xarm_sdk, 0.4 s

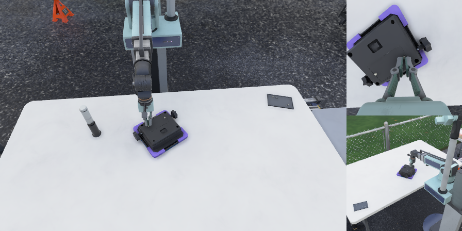R 642 -4 103, 23 0 -97, 0 -100 0, 6. Base. Camera 1258 71 949, -61 5 -79, 9 100 0
arm.set_servo_cartesian([642.1, -4.5, 103.1, 179.8, -13.5, 0.1])
arm.set_gripper_position(54)
base.move(0.0, 0.0, 0.0)

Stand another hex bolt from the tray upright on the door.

arm.set_servo_cartesian([643.0, -5.0, 96.1, 180.5, -13.3, -0.1])
arm.set_gripper_position(32)
